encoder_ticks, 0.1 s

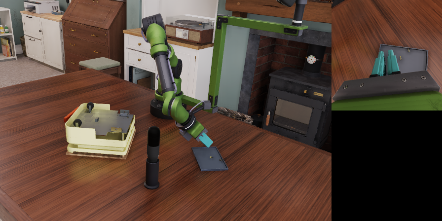R joints -19 43 28 103 5 70 31, 184 340 811, -64 26 -72, 38 93 0, 11. Camera 1057 870 1362, -70 -59 -40, -66 75 5
1826,2540,2367,3218,2105,2843,2396,11

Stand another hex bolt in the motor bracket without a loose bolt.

1810,2533,2345,3218,2119,2849,2381,11
